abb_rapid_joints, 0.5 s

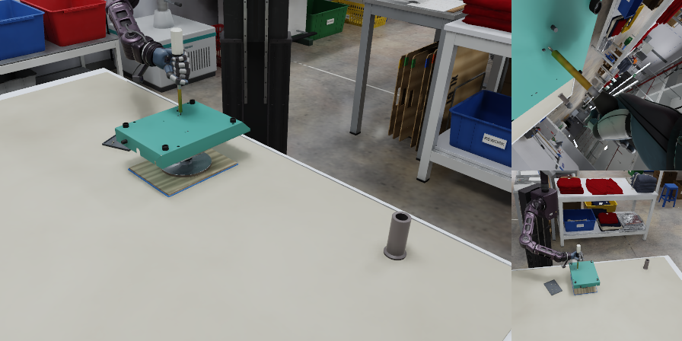R joints 41 55 -61 83 -15 31 -21, 581 -182 255, 95 31 -8, -32 94 -15, 0, tips 30 54 86, 17 30 58, 5 29 58, -7 26 55, -18 25 53. Torso joints 772. Base. Camera 1779 8 705, -86 0 -51, -1 100 1
MoveAbsJ [40.7,55.3,-60.9,83.4,-15.3,30.7,-20.8], vmax, fine, tool0;
g_MoveTo 0.0;
Set_thumb [29.6,53.6,86.2];
Set_index [16.6,30.5,58.4];
Set_middle [4.7,29.3,58.3];
Set_ring [-7.4,25.8,55.1];
Set_little [-18.2,24.5,53.4];
Set_torso [771.7];
Set_base [0.0,0.0,0.0];

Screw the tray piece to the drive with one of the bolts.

MoveAbsJ [40.0,54.7,-60.6,82.4,-15.2,31.2,-21.5], vmax, fine, tool0;
Set_thumb [28.8,56.2,85.3];
Set_index [17.0,37.5,47.4];
Set_middle [4.2,39.3,48.3];
Set_ring [-8.9,36.7,44.0];
Set_little [-19.9,33.7,37.6];
Set_base [0.0,-0.1,0.0];
